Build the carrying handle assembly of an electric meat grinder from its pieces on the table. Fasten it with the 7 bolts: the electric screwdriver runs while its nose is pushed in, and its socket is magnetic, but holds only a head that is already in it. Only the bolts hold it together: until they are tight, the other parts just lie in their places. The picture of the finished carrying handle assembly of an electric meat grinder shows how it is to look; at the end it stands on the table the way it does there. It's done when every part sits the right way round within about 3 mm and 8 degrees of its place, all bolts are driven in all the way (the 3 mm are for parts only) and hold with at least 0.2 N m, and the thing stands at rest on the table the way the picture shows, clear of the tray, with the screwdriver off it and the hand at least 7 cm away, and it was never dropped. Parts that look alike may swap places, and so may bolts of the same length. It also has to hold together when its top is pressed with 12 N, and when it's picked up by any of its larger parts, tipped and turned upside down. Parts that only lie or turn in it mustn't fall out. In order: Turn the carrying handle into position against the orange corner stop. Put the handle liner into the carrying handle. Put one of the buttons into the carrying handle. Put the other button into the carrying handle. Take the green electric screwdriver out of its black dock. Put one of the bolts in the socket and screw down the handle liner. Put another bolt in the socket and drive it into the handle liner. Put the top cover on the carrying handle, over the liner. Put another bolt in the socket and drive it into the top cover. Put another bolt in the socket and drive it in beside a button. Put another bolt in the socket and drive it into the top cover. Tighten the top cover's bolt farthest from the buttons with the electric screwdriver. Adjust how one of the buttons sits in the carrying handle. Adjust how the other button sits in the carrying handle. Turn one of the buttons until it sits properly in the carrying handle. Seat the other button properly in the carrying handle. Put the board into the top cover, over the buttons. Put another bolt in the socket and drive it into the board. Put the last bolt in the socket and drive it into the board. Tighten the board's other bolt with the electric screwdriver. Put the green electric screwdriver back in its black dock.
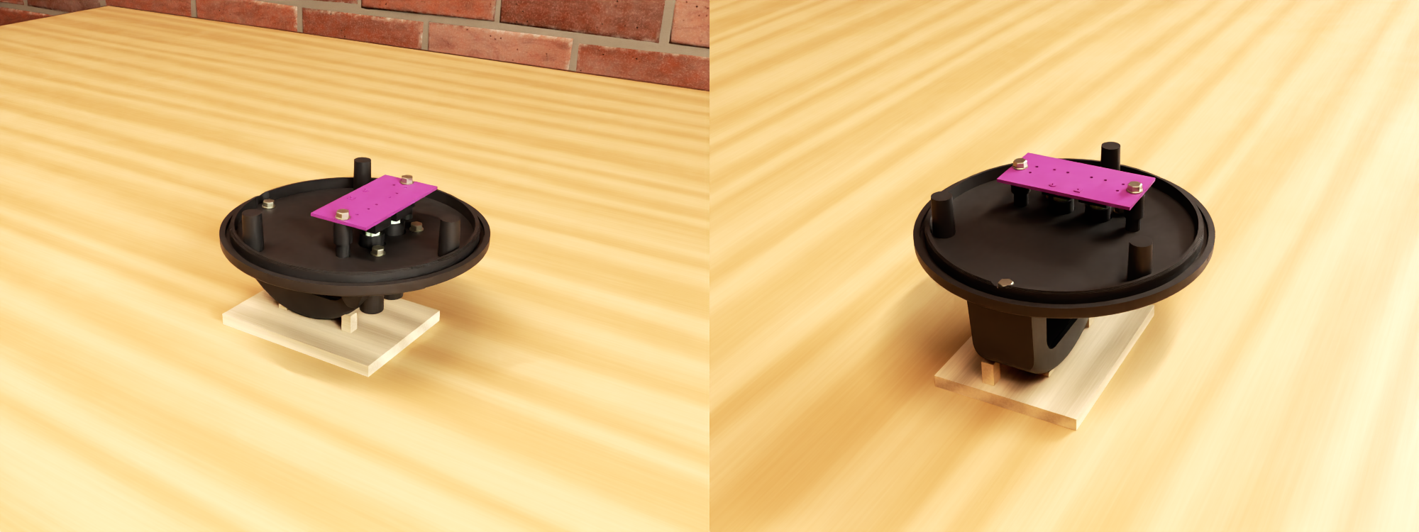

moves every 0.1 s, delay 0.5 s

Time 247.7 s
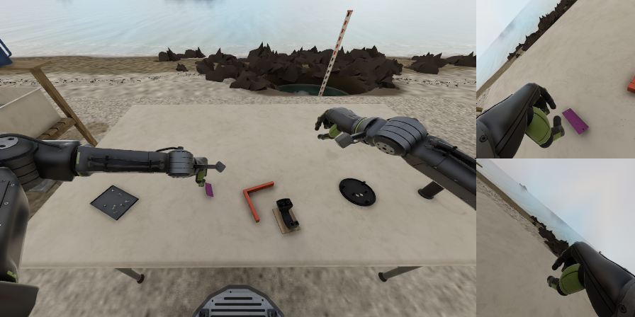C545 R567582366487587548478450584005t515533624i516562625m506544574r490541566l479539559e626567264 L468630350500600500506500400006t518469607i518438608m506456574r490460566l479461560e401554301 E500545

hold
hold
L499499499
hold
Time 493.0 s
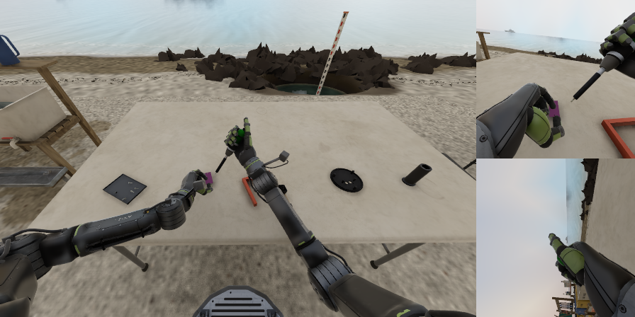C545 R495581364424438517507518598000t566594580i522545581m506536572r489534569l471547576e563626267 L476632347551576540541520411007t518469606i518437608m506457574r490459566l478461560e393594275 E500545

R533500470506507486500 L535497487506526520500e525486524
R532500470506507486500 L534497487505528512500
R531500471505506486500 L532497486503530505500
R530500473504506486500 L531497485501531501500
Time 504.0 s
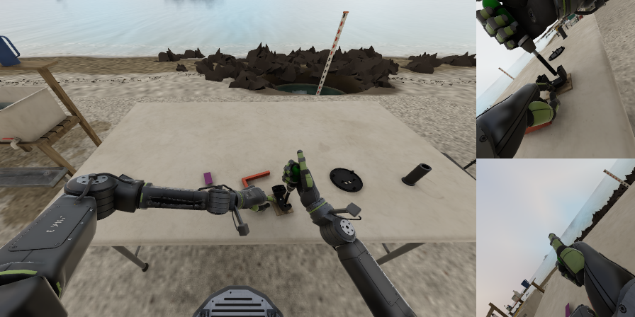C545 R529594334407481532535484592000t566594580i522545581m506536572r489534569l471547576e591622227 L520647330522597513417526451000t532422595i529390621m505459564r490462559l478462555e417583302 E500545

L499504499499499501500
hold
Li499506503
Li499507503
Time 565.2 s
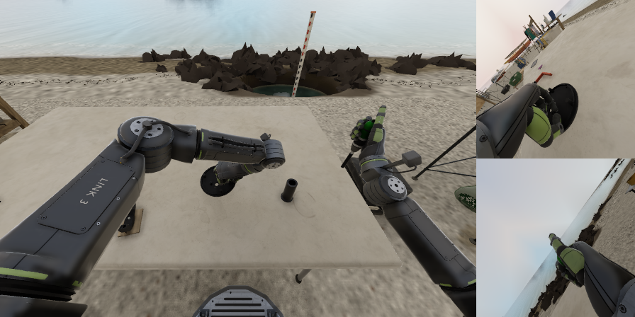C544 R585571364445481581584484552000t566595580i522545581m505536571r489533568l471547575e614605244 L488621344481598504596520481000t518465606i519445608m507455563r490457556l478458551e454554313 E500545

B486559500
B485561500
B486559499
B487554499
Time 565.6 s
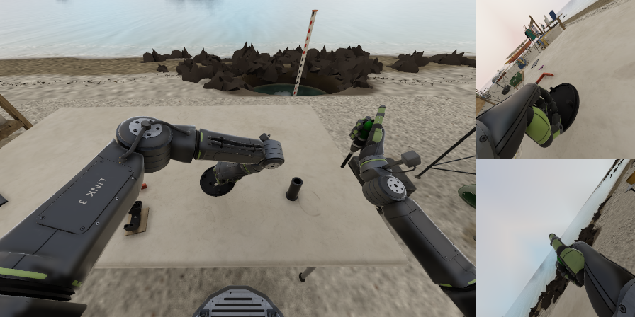C545 R577573361447481582585484551000t566595580i522545581m505536571r489533568l471547575e601606240 L480622343480598504596520479000t518464606i519445608m507455563r490457556l478458551e442555313 E500545

B489546500
B491536500
B495523499
B498510499
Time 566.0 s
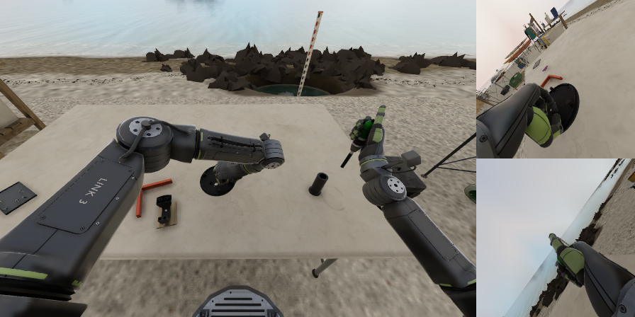C545 R580570359446481582584484552000t566595580i522545581m505536571r489533568l471547575e606604238 L483620340481598504596520480000t518464606i519445608m507455563r490457556l478458551e447553309 E500545

hold
hold
hold
Li501506497
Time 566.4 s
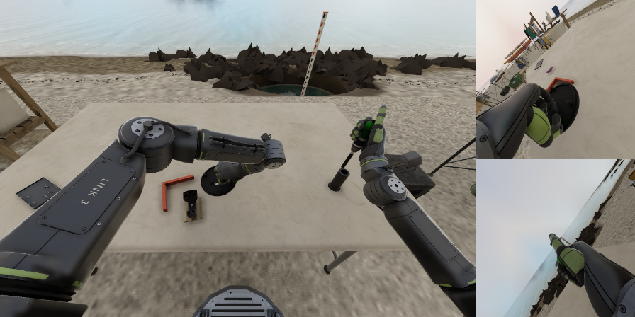C545 R583571360446481582584483551000t566595580i522545581m505536571r489533568l471547575e611606240 L486622341481598504596519480000t518464606i519445608m507455563r490457556l478458551e453555311 E500545

hold
hold
hold
hold
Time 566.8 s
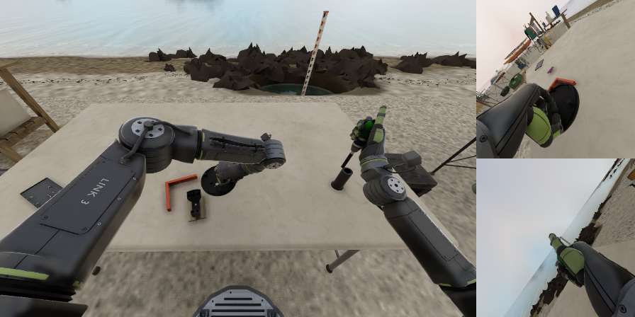C545 R587574362446481582584484552000t566595580i522545581m505536571r489533568l471547575e615607242 L490623342480598504596520481000t518464606i519445608m507455563r490457556l478458551e456556312 E500545

hold
hold
hold
hold
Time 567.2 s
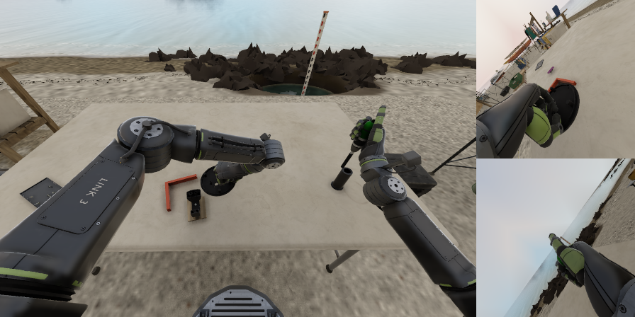C545 R585573362445481582584484552000t566595580i522545581m505536571r489533568l471547575e615607242 L488623342481598504596520481000t518465606i519445608m507455563r490457556l478458551e455556312 E500545

hold
hold
hold
hold
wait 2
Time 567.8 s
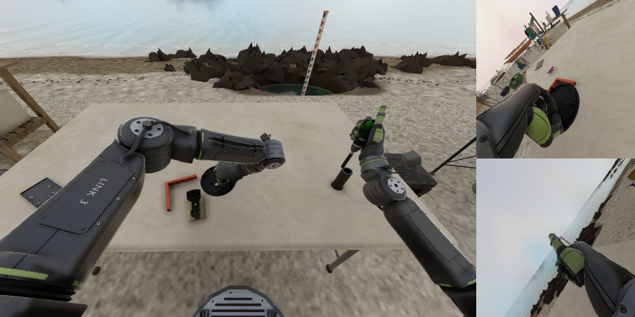C545 R586573362445481582584484552000t566595580i522545581m505536571r489533568l471547575e615607242 L489623342481598504596520481000t518465606i519445608m507455563r490457556l478458551e455556312 E500545

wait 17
L498497499500503500500i501506496
R498500499 L497496499500507500500e494500501
R497502499500499499500 L496496499500514500500
R496503498 L495498499500520500500e488485501
R495504498500498500500 L493499500500524500500
R494506498500498500500 L493500500499526500500
R493510499499498500500 L492500499499527501500e479486499
R492510499499497499500 L493498500500527501500
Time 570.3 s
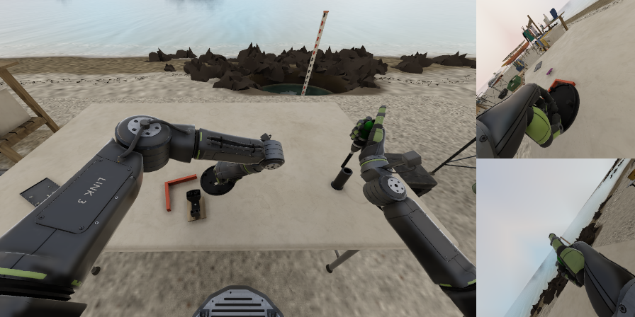C545 R585574362445481581584484552000t566595580i522545581m505536571r489533568l471547575e615608242 L488622342481598505594520474000t518465606i519445608m507455563r490457556l478458551e452555312 E500545

R492511499500496499500 L493499499500527500500
R493511499500497499500 L493500500500527500500
R491513499500497499500 L492500500500527500500e468497495
R491513499500496500500 L492500500499527500500
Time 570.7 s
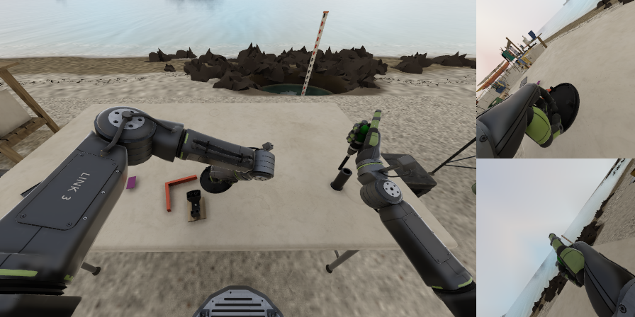C545 R583577361443481580582483554000t566595580i522545581m505536571r489533568l471547575e612611241 L486623342484598511579519441000t518465606i519445608m507455563r490457556l478458551e444549312 E500545

R491513498500496500500 L493500500500526500500
R492512498500497499500e479513497 L494499501500526500500
R492514499500497499500 L494500500500527500500
R492513499500496499500 L492500500500527500500
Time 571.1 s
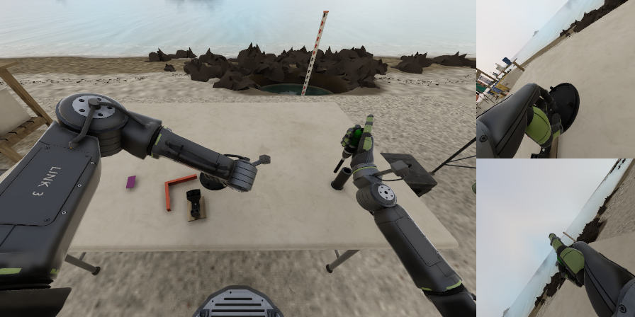C545 R580582361439482577579483558000t566595580i522545581m505536571r489533568l471547575e607615240 L483623343488598516548520415000t518465606i519445608m507455563r490457556l478458551e432544310 E500545

R491513499499496499500 L491501500500527500500e461506483
R492512499500497499500 L492500500501527500500e457514480
R492512499500497500500e477512500 L492500501501527500500e461512480
R493510499500497500500e478509500 L492500501500527500500
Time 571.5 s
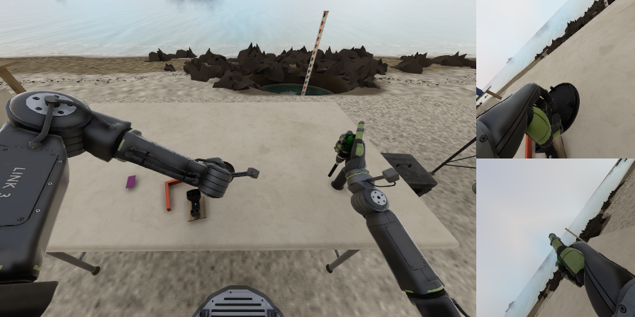C545 R577588361435481574576483562000t566595580i522545581m505536571r489533568l471547575e598621239 L481623343495598519511519403000t518465606i519445608m507455563r490457556l478458551e418541306 E500545

R495509499 L492500502500527500500e475502482
R496509499500499499500 L493501501500527500500
R497508499500499499500 L493500500500527500500
R499506499 L494499501501527500500
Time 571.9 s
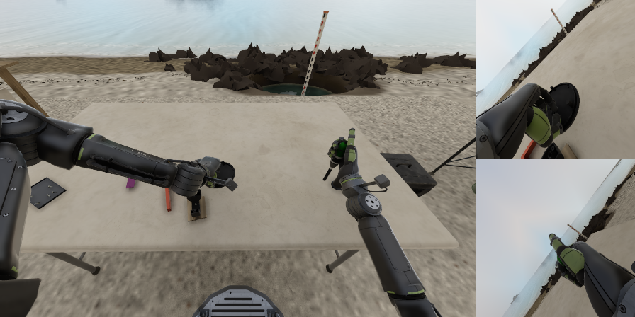C545 R574595361431482570573482566000t566595580i522545581m505536571r489533568l471547575e590627238 L478624344502598520471519406000t518465606i519445608m507455563r490457556l478458551e402544298 E500545

R500505499 L494500501501526499500
R500505499 L494499502500526499500
R500505499 L494498502500527500500e517483508
R500504499e496499500 L494499501500527500500
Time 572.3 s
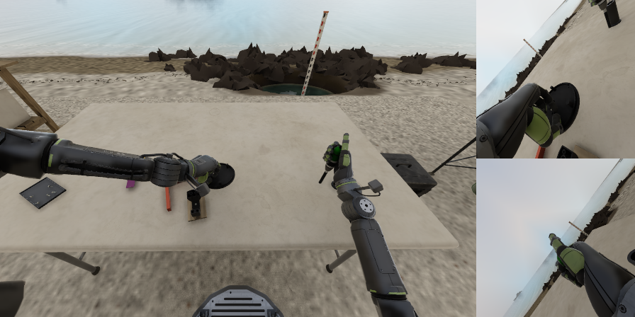C545 R572599361429482568571482568000t566595580i522545581m505536571r489533568l471547575e583630238 L476624344509598517436519425000t518464606i519445608m507455563r490457556l478458551e395542292 E500545

R500503499 L492502499500527500500e506508508
R499503499 L493501500500527500500e504515508
R499502499 L494501500500525500500e503520508
L495503500500522500500e504521507
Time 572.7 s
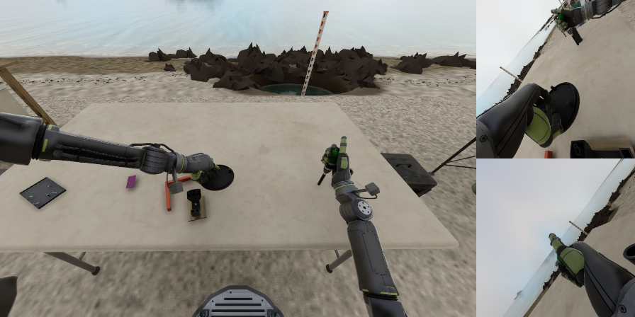C545 R572602361429482568570482569000t566595580i522545581m505536571r489533568l471547575e579631238 L473624346515598514412520456000t518464606i519445608m507455563r490457556l478458551e401532294 E500545

R500500498 L497503500500515500500
L498502500500509500500e502512504
hold
hold
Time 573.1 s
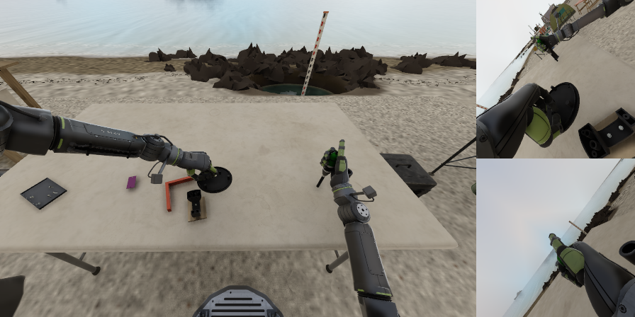C545 R571605361429482568571482569000t566595580i522545581m505536571r489533568l471547575e577632238 L470626346519598508402520494000t518464606i519446608m507455563r490457556l478458551e402539297 E500545

hold
hold
hold
hold
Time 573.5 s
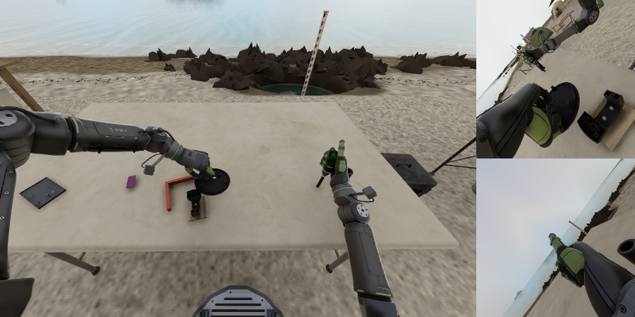C546 R573604358430482569571482568000t566595580i522545581m505536571r489533568l471547575e577630236 L471626345520598504403520515000t518464606i519446608m507455563r490457556l478458551e404542298 E500545

L500499499
hold
hold
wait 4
Lt502494497
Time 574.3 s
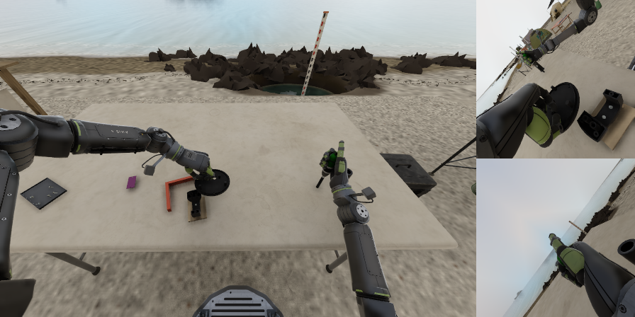C545 R572606360429482568570482569000t566595580i522545581m505536571r489533568l471547575e576632238 L469628346520598504403520514000t518464606i519446608m507455563r490457556l478458551e403544299 E500545

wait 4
Lt500495497
hold
hold
hold
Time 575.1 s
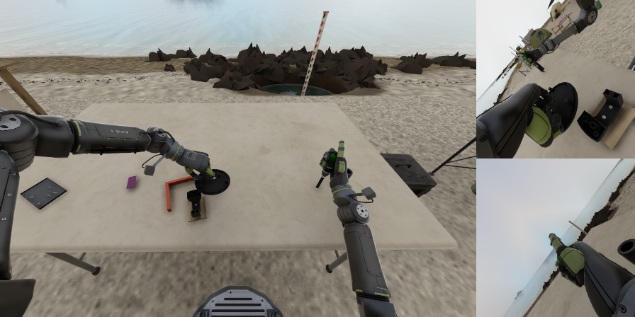C545 R572606360429482568570482569000t566595580i522545581m505536571r489533568l471547575e576632238 L469628346520598504403520514000t519464606i519446608m507455563r490457556l478458551e403544299 E500545

hold
hold
hold
hold
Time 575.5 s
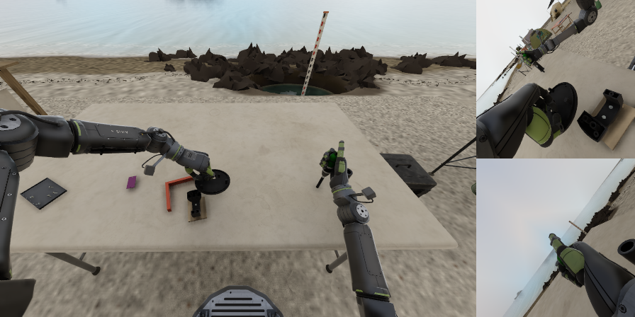C545 R572606360429482568570482569000t566595580i522545581m505536571r489533568l471547575e576632238 L469628346520598504403520514000t519464606i519446608m507455563r490457556l478458551e403544299 E500545

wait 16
R500499499
hold
R500500499
Lt500495498
R499500500
R499501499
R500501499
R501501499
hold
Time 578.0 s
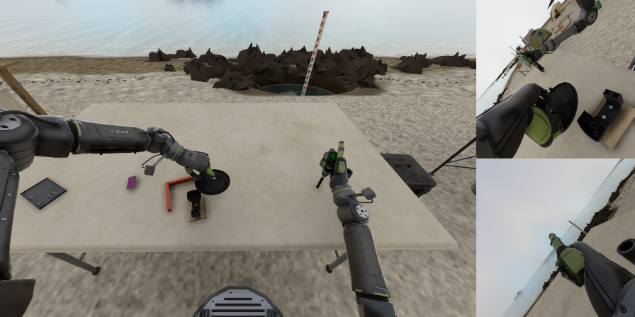C545 R572606360429482568570482569000t566595580i522545581m505536571r489533568l471547575e576632238 L469628346520598504403520514000t519464606i519446608m507455563r490457556l478458551e403544299 E500545

R500500498
R500500498
R500498499
hold
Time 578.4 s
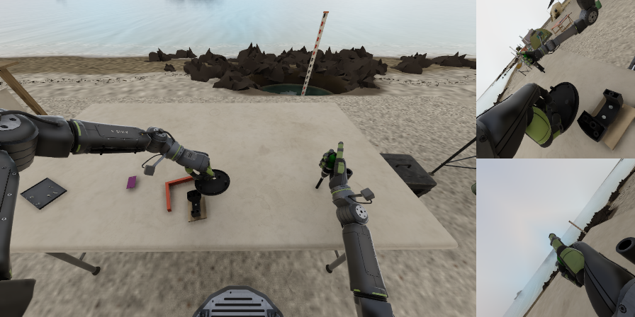C545 R572607361429482568570482569000t566595580i522545581m505536571r489533568l471547575e575632238 L469628346520598504403520514000t518464606i519446608m507455563r490457556l478458551e403544299 E500545

hold
hold
hold
hold
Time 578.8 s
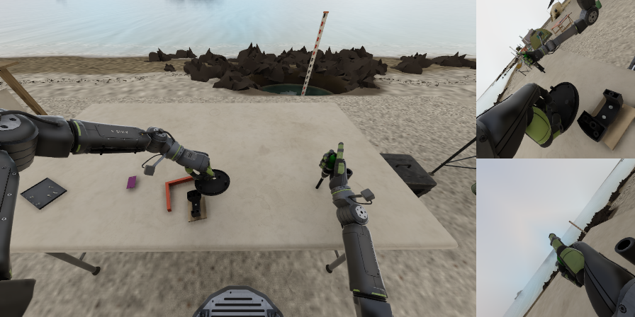C545 R572607360429482568570482569000t566595580i522545581m505536571r489533568l471547575e575632238 L469628346520598504403520514000t518464606i519446608m507455563r490457556l478458551e403544299 E500545

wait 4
R499499499 L498498497499500500500
L495498495497500499500
L489498492494500498500e491509495
L484498488491500497500e486514493
L480499486489500497500e485515492
Re501500500 L479499486489500497500
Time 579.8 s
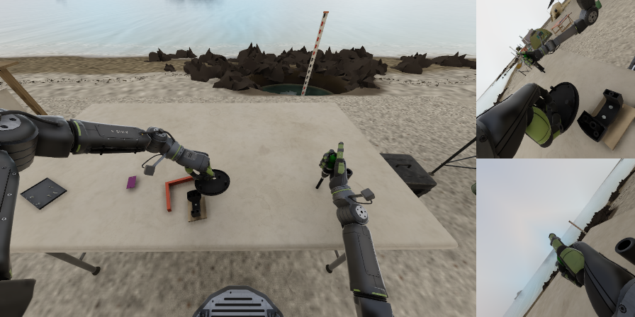C545 R572607360429482568570482569000t566595580i522545581m505536571r489533568l471547575e575632238 L469628346520598503403520514000t518464606i519446608m507455563r490457556l478458551e403544299 E500545

L478501485488501496500e488516492
Re506503500 L480500484488501496500e489517492
L484499488491500497500
L488506490493500499500e495514496
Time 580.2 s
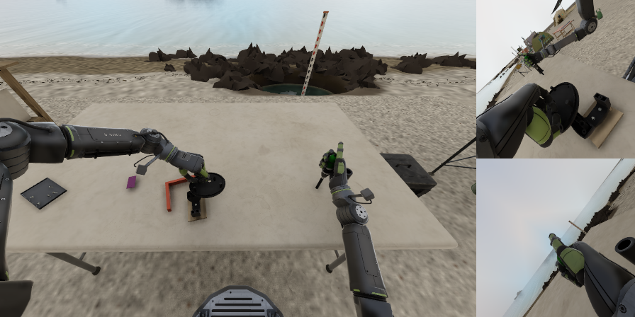C545 R572607360429482568570482569000t566595580i522545581m505536571r489533568l471547575e573631238 L463627341524597492404525511000t518464606i519446608m507455563r490457556l478458551e398548296 E500545

Re501499500 L494502496497500499500
L498504498
L500501500
hold
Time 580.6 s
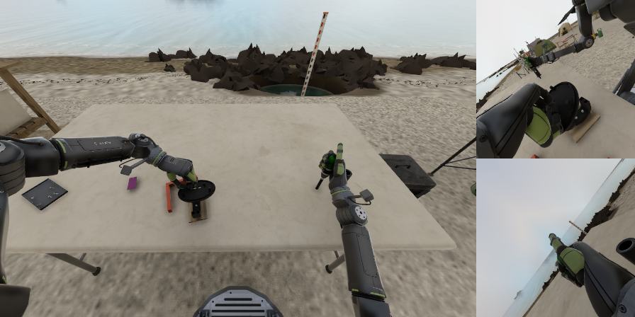C545 R571606361429482568570482569000t566595580i522545581m505536571r489533568l471547575e575631238 L455626335529593476405531507000t518465606i519446608m507455563r490457556l478458551e393553293 E500545

L500498499500500500500
hold
hold
hold
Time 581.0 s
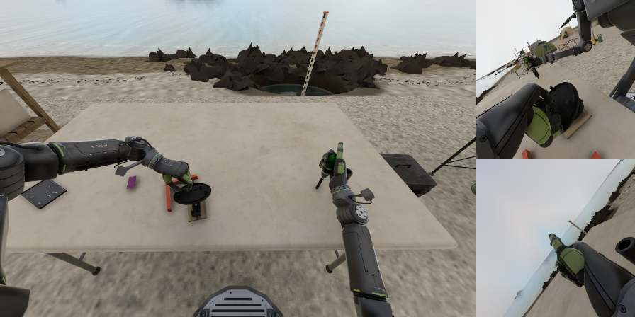C545 R572607361429482568570482569000t566595580i522545581m505536571r489533568l471547575e575632238 L453630334530592473406533506000t518465606i519446608m507455563r490457556l478458551e393557292 E500545

hold
hold
hold
hold
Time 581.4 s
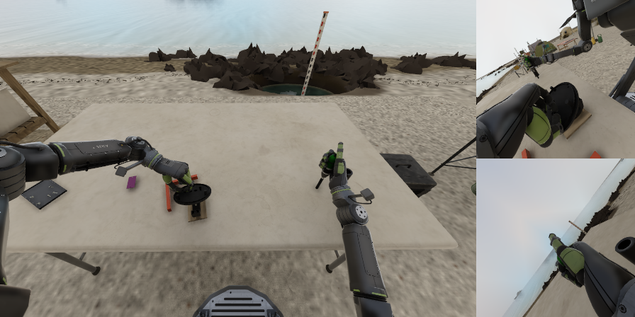C545 R572607360429482568570482569000t566595580i522545581m505536571r489533568l471547575e575632238 L453630334530592473406533506000t518465606i519446608m507455563r490457556l478458551e393556292 E500545

hold
hold
hold
hold
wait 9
